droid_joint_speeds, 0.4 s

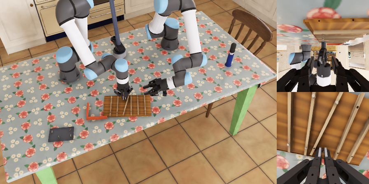R joints 18 13 126 139 90 -152, 453 -153 800, 1 0 -100, -17 -98 0, 6. L joints 10 32 105 104 26 54, 512 -17 853, -39 -84 -37, 90 -43 1, 48. Camera 1603 -565 2151, -62 28 -73, 42 91 -1

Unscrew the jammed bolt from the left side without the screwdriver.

[0.00, -0.01, 0.00, -0.01, 0.00, -0.01, 0.75, 0.00, 0.00, 0.00, 0.00, 0.00, 0.00, 0.44]
